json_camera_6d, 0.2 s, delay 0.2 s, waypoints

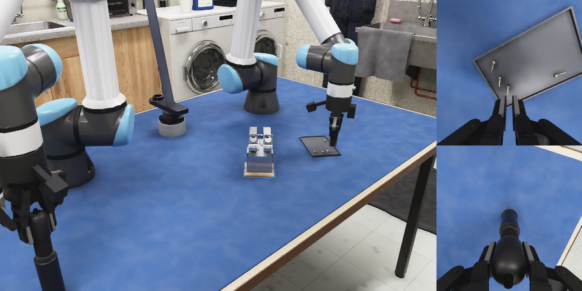R -310 136 677, 1 90 43, -55 37 -75, 35. L 372 -22 1271, 1 90 44, 36 -41 84, 8. Camera 592, -1 -90 -44
{"right": {"position": [-0.310, 0.136, 0.677], "rotation": [0.835, 0.231, -0.499, -0.550, 0.367, -0.750], "gripper": 0.035}, "left": {"position": [0.372, -0.022, 1.271], "rotation": [-0.932, -0.151, 0.330, 0.363, -0.410, 0.837], "gripper": 0.008}}

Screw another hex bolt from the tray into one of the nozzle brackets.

{"right": {"position": [-0.310, 0.136, 0.677], "rotation": [0.832, 0.227, -0.506, -0.554, 0.364, -0.748], "gripper": 0.000}, "left": {"position": [0.372, -0.020, 1.272], "rotation": [-0.932, -0.149, 0.331, 0.362, -0.410, 0.837], "gripper": 0.009}}
